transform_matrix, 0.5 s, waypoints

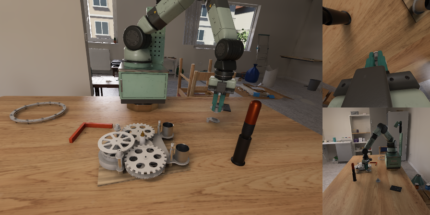R 362 282 904, 0 0 -100, -49 -87 0, 13. Camera 930 -52 1158, -90 16 -40, 15 99 6
matrix: 0.871 -0.492 0.002 0.362 -0.492 -0.871 0.004 0.282 0.000 -0.004 -1.000 0.904; gripper: 0.013

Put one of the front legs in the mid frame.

matrix: 0.586 -0.811 0.003 0.369 -0.811 -0.586 0.002 0.156 0.000 -0.003 -1.000 0.913; gripper: 0.000
